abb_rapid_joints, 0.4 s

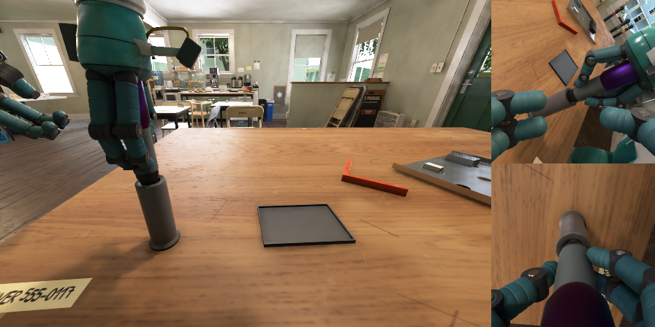R joints 111 17 -71 85 -90 90 81, 409 136 152, -2 4 -100, -98 -18 1, 19, tips 0 -18 145, 12 19 146, -12 16 146. L joints 73 99 -75 100 -2 61 -148, 446 270 201, 8 -94 -34, -59 -32 74, 40, tips 0 29 129, 12 -28 131, -12 -28 131. Torso joints 425. Base. Head 0 24. Camera 194 0 233, 91 0 -41, 0 -100 0
T_ROB_R: MoveAbsJ [111.0,17.3,-71.0,85.3,-90.1,90.4,80.8], vmax, fine, tool0;
T_ROB_R: g_MoveTo 18.8;
T_ROB_R: Set_thumb [0.0,-18.2,144.8];
T_ROB_R: Set_index [11.5,19.0,146.5];
T_ROB_R: Set_middle [-11.5,16.4,146.1];
T_ROB_L: MoveAbsJ [72.7,99.5,-75.1,100.0,-1.9,60.9,-148.3], vmax, fine, tool0;
T_ROB_L: g_MoveTo 39.9;
T_ROB_L: Set_thumb [0.0,29.3,129.4];
T_ROB_L: Set_index [11.5,-27.8,130.7];
T_ROB_L: Set_middle [-11.5,-27.6,130.6];
Set_torso [425.3];
Set_base [0.0,0.0,0.0];
Set_head [0.0,24.1];

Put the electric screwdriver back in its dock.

T_ROB_R: MoveAbsJ [110.8,17.3,-71.1,85.3,-90.2,90.2,80.8], vmax, fine, tool0;
T_ROB_R: g_MoveTo 4.0;
T_ROB_R: Set_thumb [0.0,11.9,128.5];
T_ROB_R: Set_index [11.5,-8.0,133.7];
T_ROB_R: Set_middle [-11.5,-8.0,135.4];
T_ROB_L: MoveAbsJ [72.7,99.5,-75.1,100.0,-2.0,60.9,-148.2], vmax, fine, tool0;
T_ROB_L: Set_thumb [0.0,28.8,129.3];
T_ROB_L: Set_index [11.5,-27.7,130.5];
T_ROB_L: Set_middle [-11.5,-27.7,130.5];
Set_base [0.0,-0.1,0.0];
Set_head [0.0,24.2];
